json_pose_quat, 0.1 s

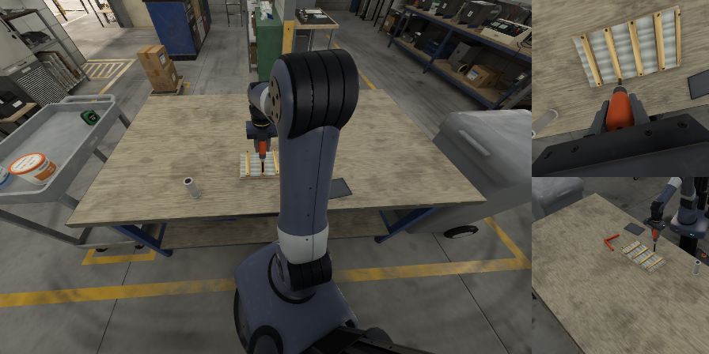R 486 -84 191, 1 -1 -100, -31 -95 1, 34. Base. Camera 8 122 688, 55 -25 -80, -42 -91 0
{"arm": {"position": [0.486, -0.084, 0.191], "rotation": [0.003, 0.988, -0.157, 0.003], "gripper": 0.034}, "base": [0.000, 0.000, 0.000]}

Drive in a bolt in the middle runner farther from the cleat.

{"arm": {"position": [0.486, -0.083, 0.186], "rotation": [-0.001, 0.988, -0.157, -0.001], "gripper": 0.024}}
